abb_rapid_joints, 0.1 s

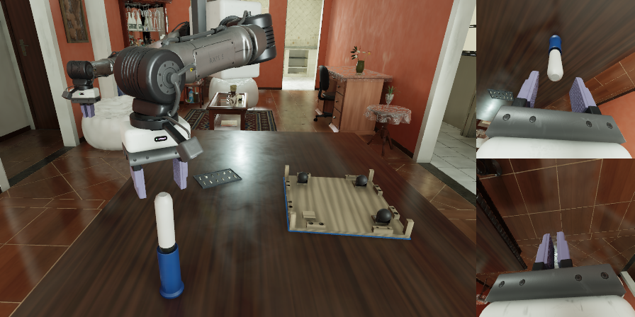R joints 65 35 -75 95 -110 92 -3, 540 -170 168, 0 0 -100, 87 -50 0, 9. L joints 89 65 -101 40 102 -83 -117, 508 717 243, 0 -5 -100, 100 -3 0, 55. Torso joints 371. Base. Camera 618 1147 466, -48 -79 -39, -86 52 1
T_ROB_R: MoveAbsJ [65.0,35.4,-74.6,95.2,-110.1,92.0,-3.3], vmax, fine, tool0;
T_ROB_R: g_MoveTo 9.1;
T_ROB_L: MoveAbsJ [88.6,64.6,-101.4,40.0,101.7,-82.8,-117.4], vmax, fine, tool0;
T_ROB_L: g_MoveTo 55.3;
Set_torso [371.4];
Set_base [0.0,0.0,0.0];

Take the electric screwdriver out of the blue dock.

T_ROB_R: g_MoveTo 9.6;
T_ROB_L: MoveAbsJ [82.6,60.7,-99.5,31.4,105.1,-81.4,-122.7], vmax, fine, tool0;
T_ROB_L: g_MoveTo 45.0;
Set_base [-0.1,0.1,0.0];
